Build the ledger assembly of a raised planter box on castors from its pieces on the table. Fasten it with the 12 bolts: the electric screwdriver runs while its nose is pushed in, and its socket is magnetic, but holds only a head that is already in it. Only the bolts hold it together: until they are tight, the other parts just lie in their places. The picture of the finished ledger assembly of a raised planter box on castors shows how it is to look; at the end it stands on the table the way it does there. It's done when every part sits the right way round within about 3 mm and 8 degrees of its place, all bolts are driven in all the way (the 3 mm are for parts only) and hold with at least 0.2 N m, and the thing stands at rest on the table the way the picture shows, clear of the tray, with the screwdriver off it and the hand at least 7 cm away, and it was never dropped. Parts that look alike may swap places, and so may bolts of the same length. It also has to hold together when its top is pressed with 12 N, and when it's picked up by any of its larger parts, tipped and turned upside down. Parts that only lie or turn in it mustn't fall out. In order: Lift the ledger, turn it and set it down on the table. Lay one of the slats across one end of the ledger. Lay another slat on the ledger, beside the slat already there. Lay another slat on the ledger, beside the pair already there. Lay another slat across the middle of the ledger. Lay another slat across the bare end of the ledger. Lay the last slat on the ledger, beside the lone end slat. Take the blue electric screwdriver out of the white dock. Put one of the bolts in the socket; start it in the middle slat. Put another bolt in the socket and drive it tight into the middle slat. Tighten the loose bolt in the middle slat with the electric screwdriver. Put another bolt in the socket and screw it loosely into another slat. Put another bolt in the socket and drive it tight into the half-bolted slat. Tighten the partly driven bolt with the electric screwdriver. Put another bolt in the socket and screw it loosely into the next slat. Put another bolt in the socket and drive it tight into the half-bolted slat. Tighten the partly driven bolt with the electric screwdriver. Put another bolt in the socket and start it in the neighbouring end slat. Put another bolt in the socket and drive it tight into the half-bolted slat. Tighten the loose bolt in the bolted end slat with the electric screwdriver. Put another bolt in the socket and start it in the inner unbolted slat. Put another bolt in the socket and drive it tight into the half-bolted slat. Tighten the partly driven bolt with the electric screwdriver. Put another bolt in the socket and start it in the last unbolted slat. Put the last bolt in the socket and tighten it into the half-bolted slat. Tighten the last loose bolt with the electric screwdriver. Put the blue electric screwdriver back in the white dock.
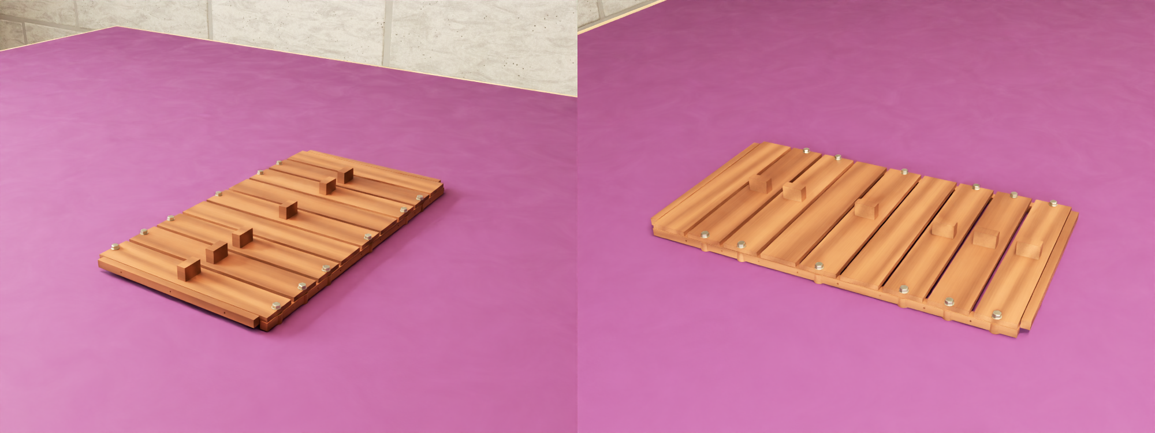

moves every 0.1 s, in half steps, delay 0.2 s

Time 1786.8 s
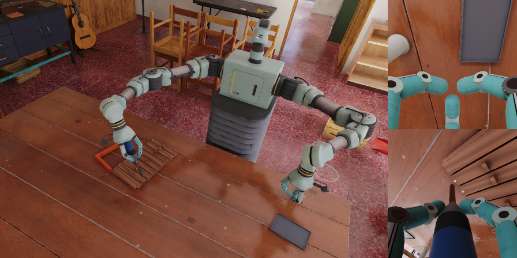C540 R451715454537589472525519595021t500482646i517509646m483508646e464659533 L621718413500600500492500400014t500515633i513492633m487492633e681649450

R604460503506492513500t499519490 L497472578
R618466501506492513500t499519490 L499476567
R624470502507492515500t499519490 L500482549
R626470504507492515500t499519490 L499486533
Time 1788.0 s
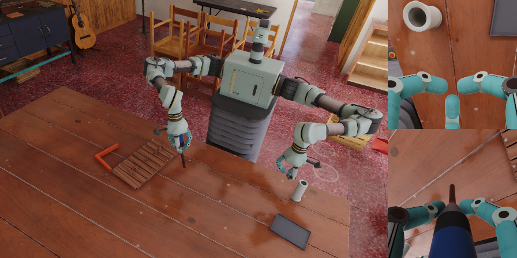C540 R505699455518597486510512599021t500482646i517509646m483508646e469643529 L620710434500600500492500400014t500515633i513492633m487492633e687647454

R622470502508490513500t499519490
R624472502508492513500t499519490
R624472504508492513500t499519490
R620472505508492513500t499519489
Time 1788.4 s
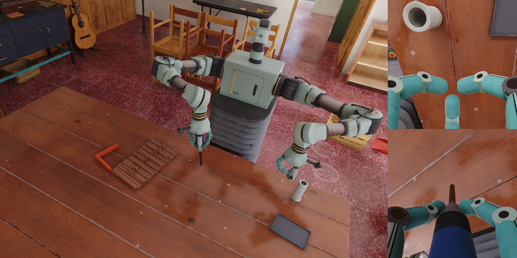C540 R526695454510599492503508600021t500482646i517508646m483508646e480636518 L620710434500600500492500400014t500515633i513492633m487492633e687647454

R608474505508492511500t499519489
R592478505508494509500t499519490
R566484505505496507500t499519490m528485480
R543488505t499519490
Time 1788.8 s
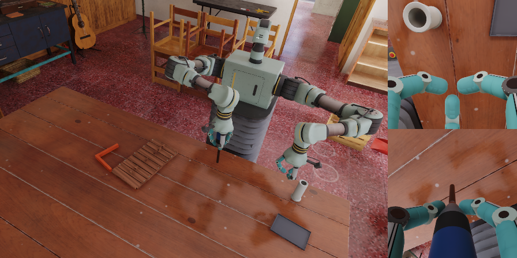C540 R547691455502600497498503600021t500482646i517508646m483508646e497630507 L620711434500600500492500400014t500515633i513492633m487492633e687647454

R521490505500498502500t499519490
Rt499519490
Rt499519489
R498496502t499520489
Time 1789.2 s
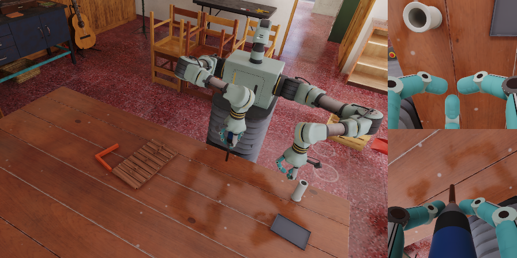C540 R557689455499600500496500600021t500482646i517508646m483508646e505627503 L620711434500600500492500400014t500515633i513492633m487492633e687646454

Rt499520490
Rt499519490
Rt499519490 B500501501
Rt499520489 B500507510
Rt499520489 B499520526
Rt499520489 B498534544
